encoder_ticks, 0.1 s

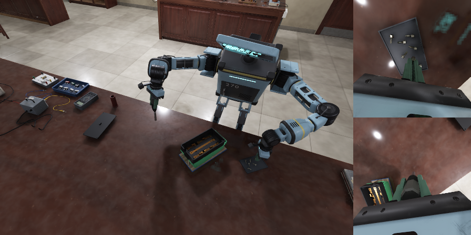R joints 128 55 -76 79 -99 105 -128, 587 -438 301, 17 -11 -98, -50 -86 0, 29. L joints 120 42 -109 98 -91 71 -24, 521 225 42, 0 -1 -100, -99 -16 0, 4. Torso joints 382. Base. Camera 1265 -18 1009, -65 -26 -72, -39 92 1
3499,2676,1180,2950,921,3239,591,29,3415,2525,803,3167,1009,2853,1772,4,382,0,0,2048

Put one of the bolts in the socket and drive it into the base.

3497,2640,1192,3002,940,3252,648,19,3419,2548,831,3173,1046,2844,1739,0,382,0,0,2048
